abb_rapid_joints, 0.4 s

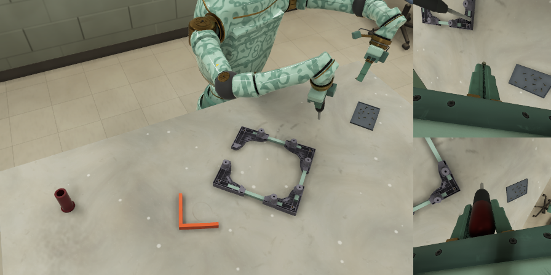R joints 101 28 -64 76 143 -121 73, 580 -107 265, -8 41 -91, -33 85 41, 32. L joints 105 32 -74 81 135 -103 104, 596 103 266, 7 -44 -90, -34 84 -44, 2. Torso joints 228. Base. Camera 1022 -974 1086, -51 42 -75, 63 77 0
T_ROB_R: MoveAbsJ [100.5,27.7,-64.1,76.2,142.9,-121.2,73.0], vmax, fine, tool0;
T_ROB_R: g_MoveTo 31.7;
T_ROB_L: MoveAbsJ [105.5,32.0,-73.5,81.4,134.5,-102.6,103.7], vmax, fine, tool0;
T_ROB_L: g_MoveTo 1.6;
Set_torso [227.5];
Set_base [0.0,0.0,0.0];

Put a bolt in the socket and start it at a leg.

T_ROB_R: MoveAbsJ [100.1,28.0,-63.7,76.8,142.4,-120.6,72.7], vmax, fine, tool0;
T_ROB_R: g_MoveTo 0.0;
T_ROB_L: MoveAbsJ [96.3,38.0,-75.8,94.0,124.8,-77.7,131.6], vmax, fine, tool0;
T_ROB_L: g_MoveTo 0.2;
Set_base [0.1,0.0,0.0];
